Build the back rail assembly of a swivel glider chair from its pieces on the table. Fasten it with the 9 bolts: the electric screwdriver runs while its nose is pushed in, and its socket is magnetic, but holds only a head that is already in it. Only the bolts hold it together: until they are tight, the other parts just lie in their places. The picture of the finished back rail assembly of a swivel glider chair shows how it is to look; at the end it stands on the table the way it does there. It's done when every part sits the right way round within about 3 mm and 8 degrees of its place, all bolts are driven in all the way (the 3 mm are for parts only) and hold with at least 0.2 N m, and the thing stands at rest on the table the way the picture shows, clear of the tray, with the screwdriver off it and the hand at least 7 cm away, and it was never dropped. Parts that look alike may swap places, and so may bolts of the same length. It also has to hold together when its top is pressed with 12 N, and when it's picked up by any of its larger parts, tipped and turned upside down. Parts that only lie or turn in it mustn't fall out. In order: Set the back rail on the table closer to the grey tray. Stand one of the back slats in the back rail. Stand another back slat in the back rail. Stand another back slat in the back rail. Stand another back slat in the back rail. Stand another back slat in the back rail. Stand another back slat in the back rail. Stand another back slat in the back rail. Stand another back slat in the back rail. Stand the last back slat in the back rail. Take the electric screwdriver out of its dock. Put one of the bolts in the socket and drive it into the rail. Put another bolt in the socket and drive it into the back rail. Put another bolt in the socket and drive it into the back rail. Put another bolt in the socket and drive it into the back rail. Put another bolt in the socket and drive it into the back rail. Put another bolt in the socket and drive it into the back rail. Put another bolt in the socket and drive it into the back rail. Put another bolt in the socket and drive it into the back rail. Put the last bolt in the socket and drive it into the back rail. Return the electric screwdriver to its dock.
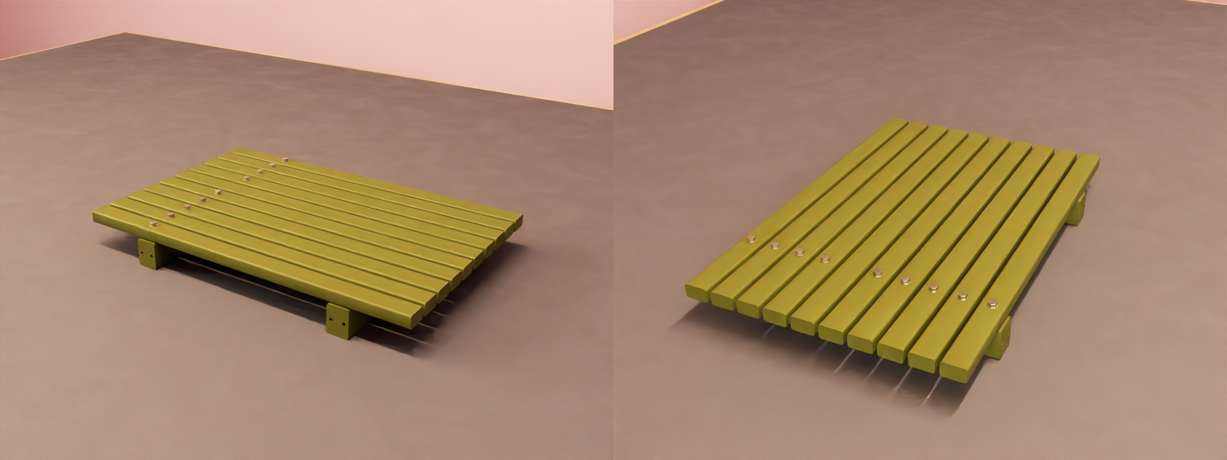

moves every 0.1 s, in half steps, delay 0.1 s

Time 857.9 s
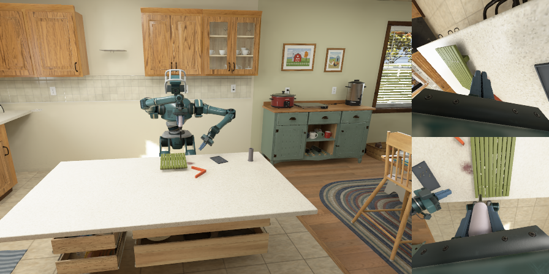C516 R451618766500600500405499469033e379579780 L485674770431566471569548446002e563615845

L412468494436530527500
L412468496433526526500
L417468496432522524500
L424472497437516522500
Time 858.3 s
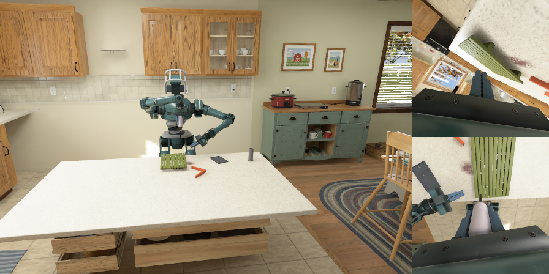C516 R451618766500600500405499469033e379579780 L466667769414535463547525415002e558631846

L431478494448508517500
L443486491464504512500e464566492
L458496490481502507500
L473502490
